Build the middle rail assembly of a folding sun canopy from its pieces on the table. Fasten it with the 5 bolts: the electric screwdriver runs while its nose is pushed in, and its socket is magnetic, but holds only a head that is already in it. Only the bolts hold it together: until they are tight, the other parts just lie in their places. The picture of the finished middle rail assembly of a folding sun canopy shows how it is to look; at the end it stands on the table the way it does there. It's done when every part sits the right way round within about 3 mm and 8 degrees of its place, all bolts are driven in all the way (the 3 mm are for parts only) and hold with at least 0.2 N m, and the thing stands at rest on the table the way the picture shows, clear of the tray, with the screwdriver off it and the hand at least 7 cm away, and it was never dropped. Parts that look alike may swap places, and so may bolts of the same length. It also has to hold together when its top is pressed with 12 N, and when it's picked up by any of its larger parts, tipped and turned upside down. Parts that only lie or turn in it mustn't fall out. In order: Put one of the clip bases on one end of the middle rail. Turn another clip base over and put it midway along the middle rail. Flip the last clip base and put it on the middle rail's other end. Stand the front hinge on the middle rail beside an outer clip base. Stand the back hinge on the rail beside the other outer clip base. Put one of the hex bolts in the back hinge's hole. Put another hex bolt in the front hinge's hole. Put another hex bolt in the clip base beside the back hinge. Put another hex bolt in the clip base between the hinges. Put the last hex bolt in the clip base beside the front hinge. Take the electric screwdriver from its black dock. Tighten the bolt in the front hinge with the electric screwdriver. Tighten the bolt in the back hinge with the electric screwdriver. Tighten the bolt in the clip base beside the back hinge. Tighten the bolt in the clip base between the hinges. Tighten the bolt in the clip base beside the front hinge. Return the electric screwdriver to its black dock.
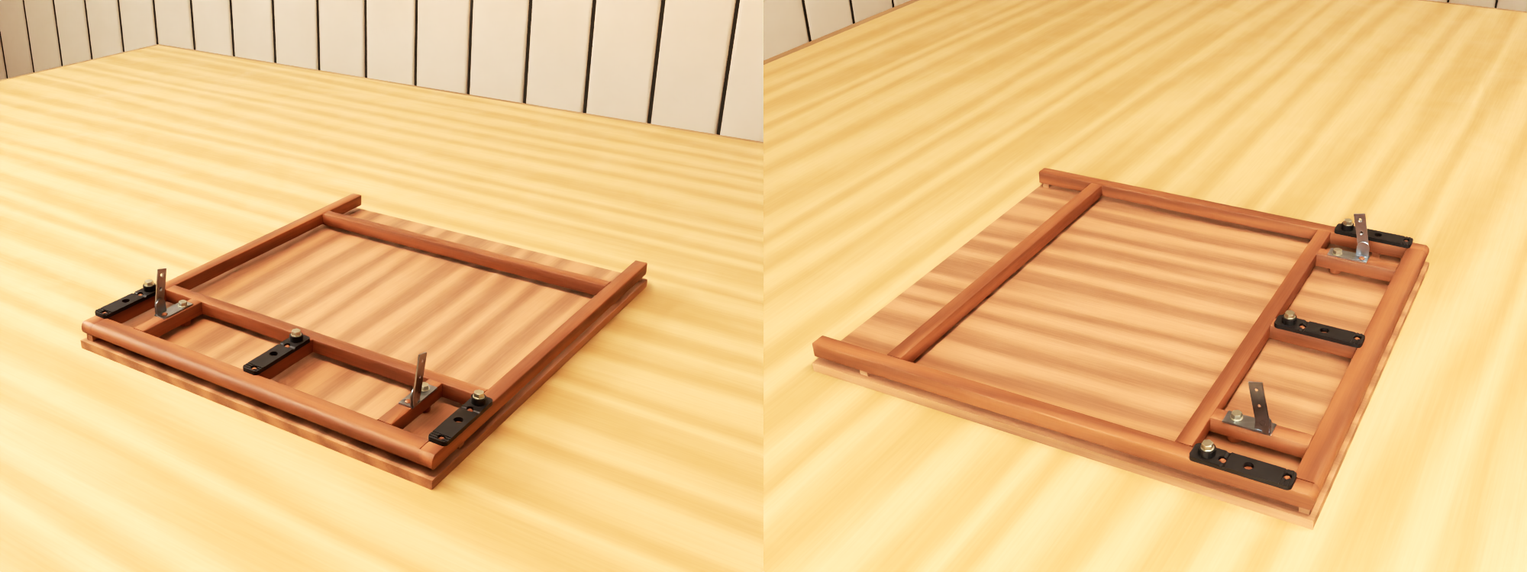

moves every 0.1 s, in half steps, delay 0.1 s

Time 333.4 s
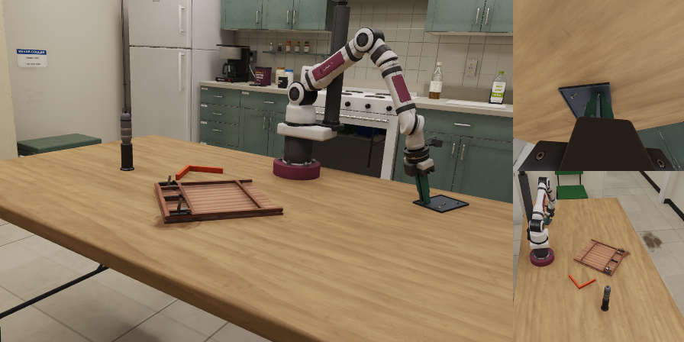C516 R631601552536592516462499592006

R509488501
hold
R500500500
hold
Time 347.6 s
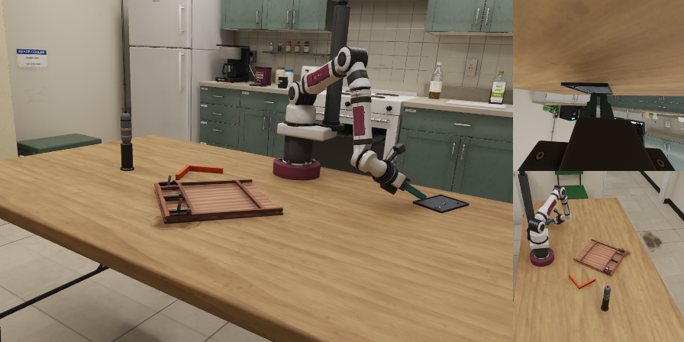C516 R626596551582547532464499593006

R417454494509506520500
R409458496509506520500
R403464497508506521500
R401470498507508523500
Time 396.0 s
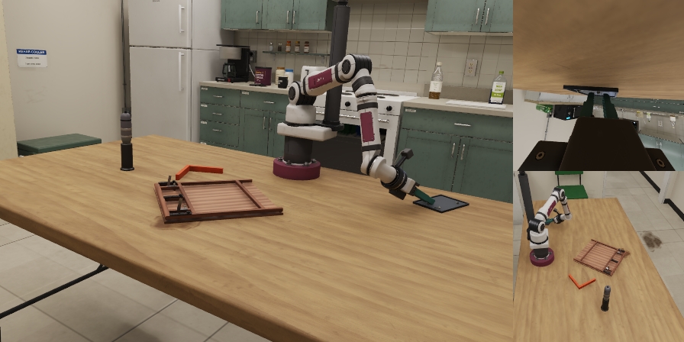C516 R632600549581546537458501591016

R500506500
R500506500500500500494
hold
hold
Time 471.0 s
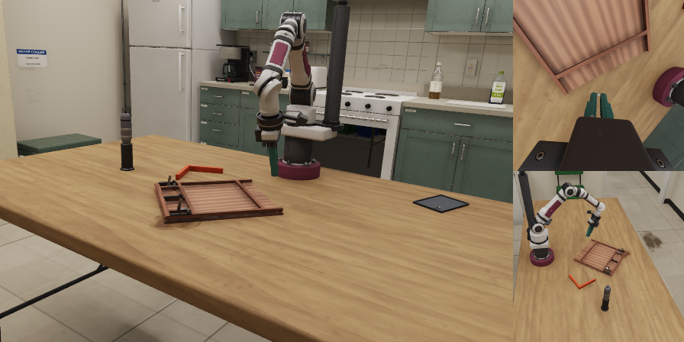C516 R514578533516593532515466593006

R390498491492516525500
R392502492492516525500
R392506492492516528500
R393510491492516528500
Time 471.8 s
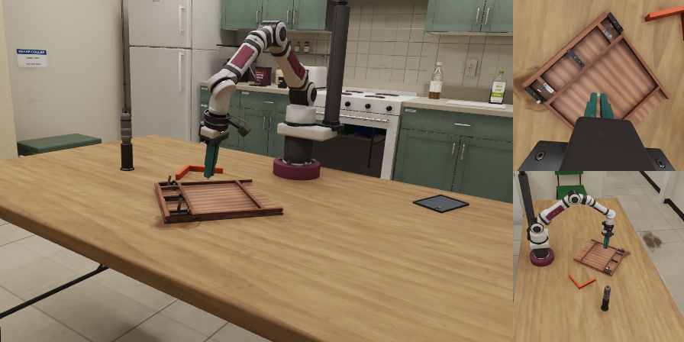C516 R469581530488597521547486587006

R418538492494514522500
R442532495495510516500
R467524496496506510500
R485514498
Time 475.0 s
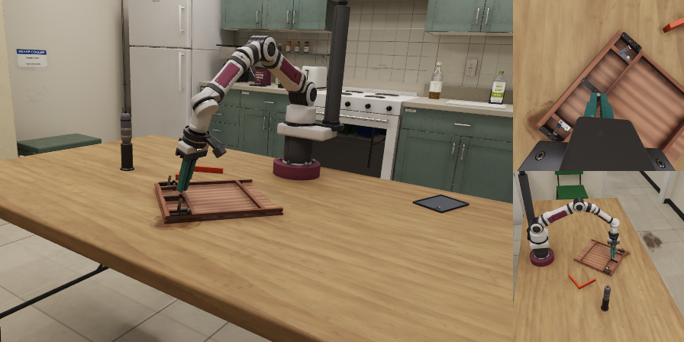C516 R454592529478596520557496582006

hold
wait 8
R500500500498500499500
R500502500
hold
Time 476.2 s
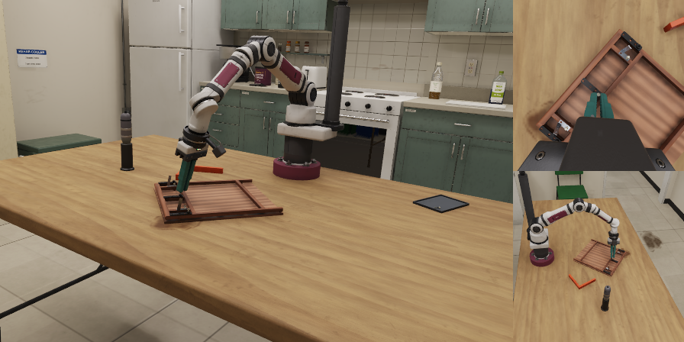C516 R454592529479596519557496582006

R500502500
R500504500
R500506500
R500506500
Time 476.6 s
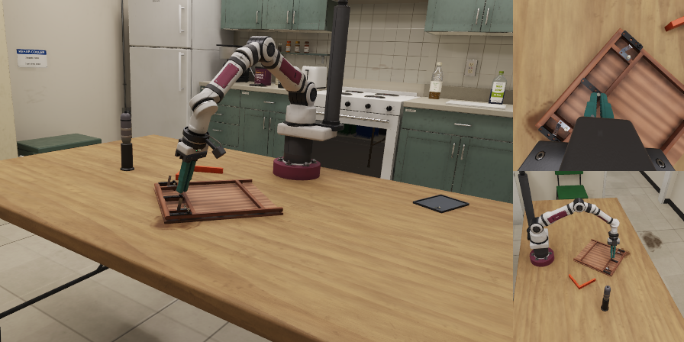C516 R454592529479596519557496582006

R500504500
R500504500
R500506500
R500506500
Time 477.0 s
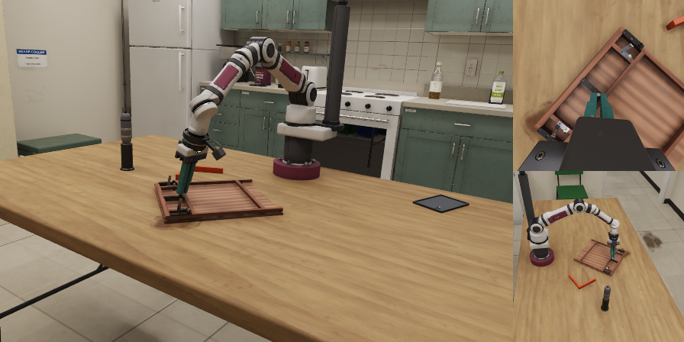C516 R454593529479596519557496582006

R500506500
hold
R500504500
hold
hold
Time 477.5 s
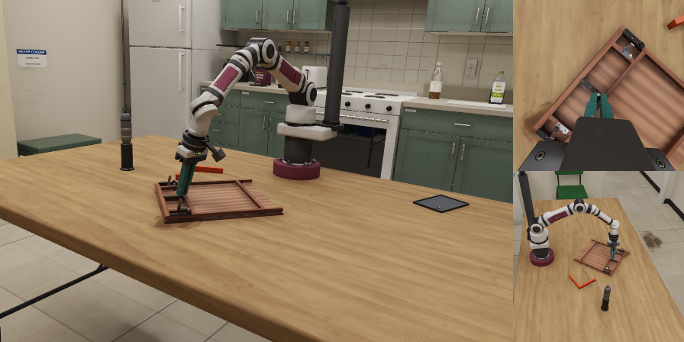C516 R454594529479596519557496582006

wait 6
R500502500
R500500500500500500515
R500500500500500500508
hold
hold
hold
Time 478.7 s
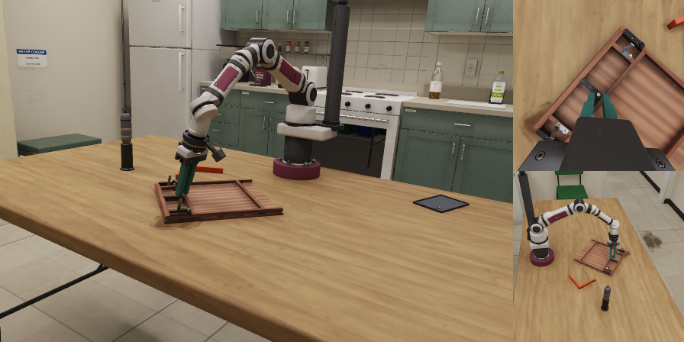C516 R454594529479596519557496582014

R501496498
R501490498
R504478498
R507468497
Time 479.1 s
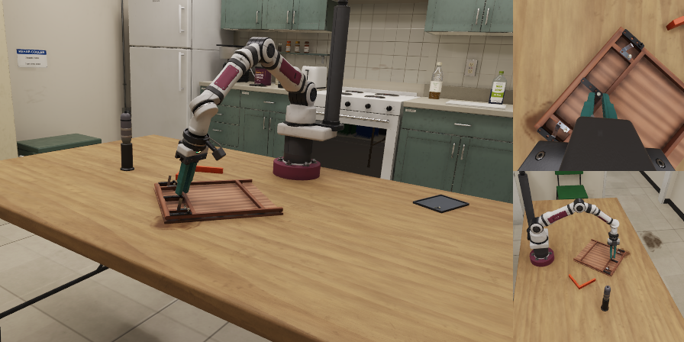C516 R454593529479596519557496582014

R504474498
hold
hold
hold
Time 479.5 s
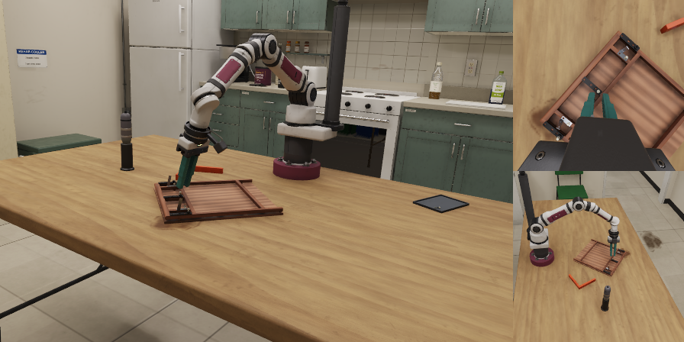C516 R455589528479596519557496582014

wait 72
R504496500501498498500
R512490500
R533484499501492494500
R559480499504486490504
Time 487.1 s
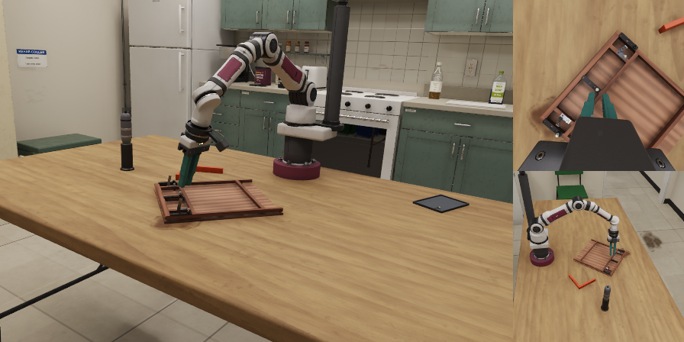C516 R457587528479596519556495583014

R583480499506482490500
R598484501508478486500
R604488503508476484500
R605490505508476484500
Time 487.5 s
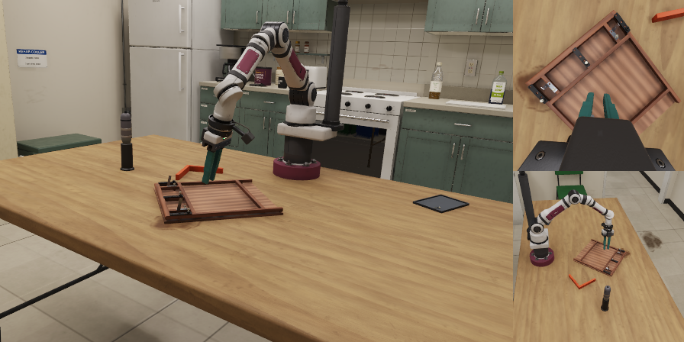C516 R475583528484597521542488590018

R604492507508476484500
R605494508508476484500
R606494506508476484503
R606496504508476484500
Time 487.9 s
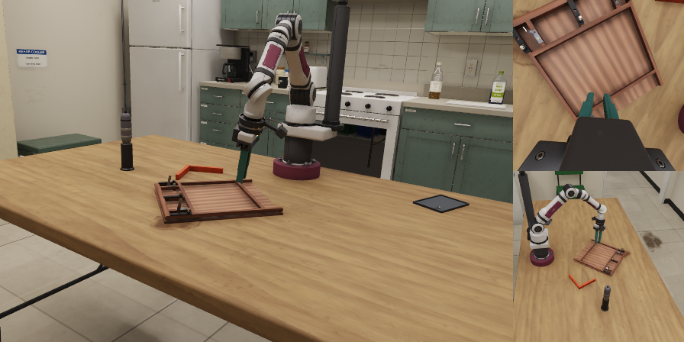C516 R497581529490597523523480595018

R606498504506478483500
R609500506505478484500
R609500506505476484497
R609500506505476484500
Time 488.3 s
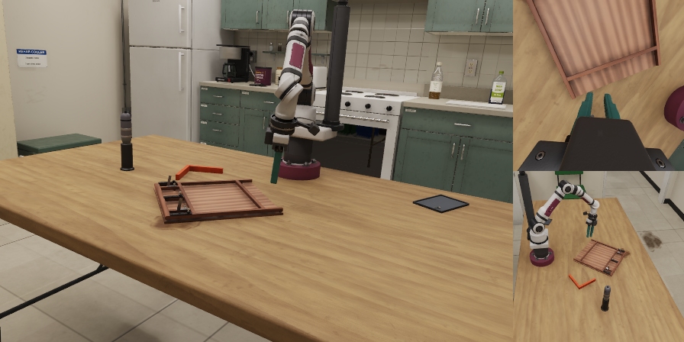C516 R519581530495597526504474597021

R609500506505476484500
R609500506505476484500
R610500509503476483500
R608500512503476483500
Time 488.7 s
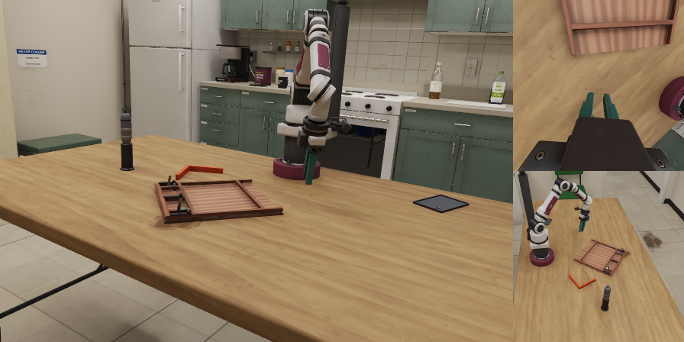C516 R542581531500596529484472595018

R606500511503476483500
R604498510500476484505
R604498510500476484500
R603498512500476484500
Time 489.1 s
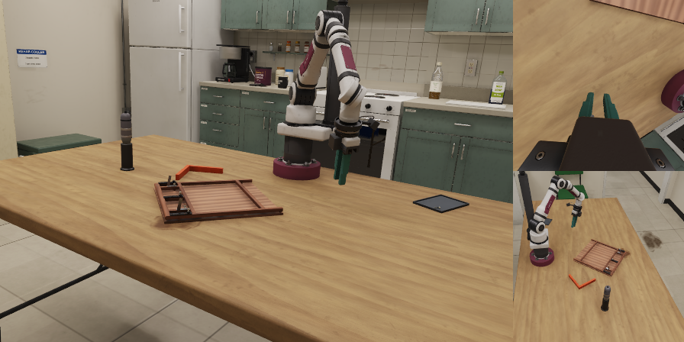C516 R564581533504595530464473589018

R605498513500476484500
R607498514500476484503
R609502513499476483500
R609504513499476483500
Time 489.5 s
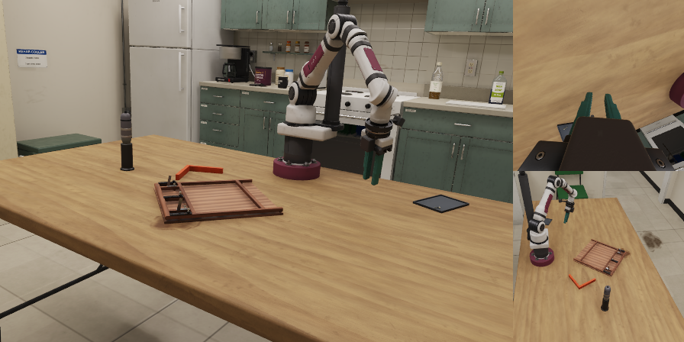C516 R586581535508595531446477581022

R608508515499476483500
R606514515499476483500
R605522513499476483500
R601528511499478483500
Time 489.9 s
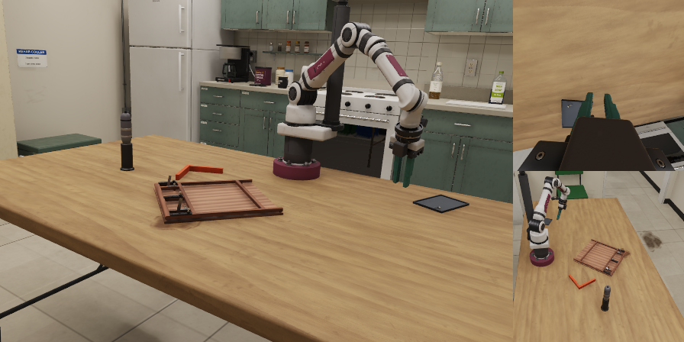C516 R608583538512594533430485569021

R598536513497478482505
R596540516497478482500
R584544516498480485500
R569546514497484486497
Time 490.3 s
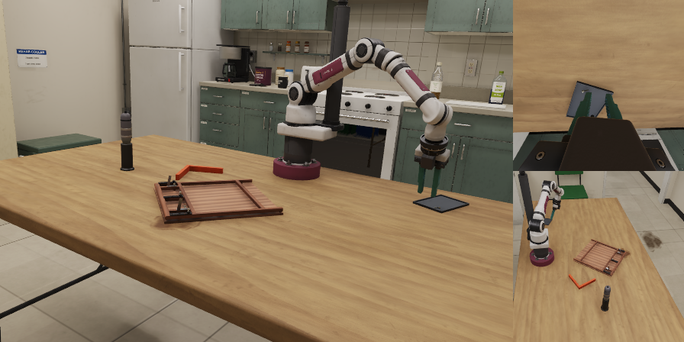C516 R629591540516593534418493557026

R546536509496490491500
R523526505499496494500
R511514502
hold
